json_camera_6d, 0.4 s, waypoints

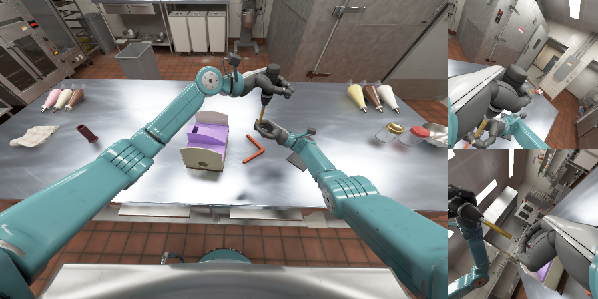R 118 -70 553, -84 17 -52, -46 -72 52, 0, tips 18 41 106, 20 53 108, 6 45 65. L 178 -160 413, 88 48 -7, -44 73 -53, 0, tips 15 -43 122, 21 -47 124, 5 -41 122. Base. Head 1 52. Camera 606, 0 -62 -79
{"right": {"position": [0.118, -0.070, 0.553], "rotation": [0.284, -0.675, -0.680, -0.460, -0.719, 0.521], "gripper": 0.000, "thumb": [0.018, 0.041, 0.106], "index": [0.020, 0.053, 0.108], "middle": [0.006, 0.045, 0.065]}, "left": {"position": [0.178, -0.160, 0.413], "rotation": [0.204, -0.495, -0.845, -0.437, 0.726, -0.531], "gripper": 0.000, "thumb": [0.015, -0.043, 0.122], "index": [0.021, -0.047, 0.124], "middle": [0.005, -0.041, 0.122]}, "base": [0.000, 0.000, 0.000], "head": [0.011, 0.908]}

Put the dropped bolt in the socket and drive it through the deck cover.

{"right": {"position": [0.116, -0.070, 0.551], "rotation": [0.369, -0.678, -0.636, -0.456, -0.728, 0.511], "gripper": 0.000, "thumb": [0.019, 0.044, 0.104], "index": [0.020, 0.051, 0.106], "middle": [0.006, 0.045, 0.065]}, "left": {"position": [0.177, -0.160, 0.413], "rotation": [0.208, -0.492, -0.845, -0.437, 0.726, -0.530], "gripper": 0.000, "thumb": [0.026, -0.075, 0.104], "index": [0.017, -0.015, 0.102], "middle": [0.005, -0.033, 0.117]}, "base": [0.000, 0.000, 0.000], "head": [0.013, 0.907]}
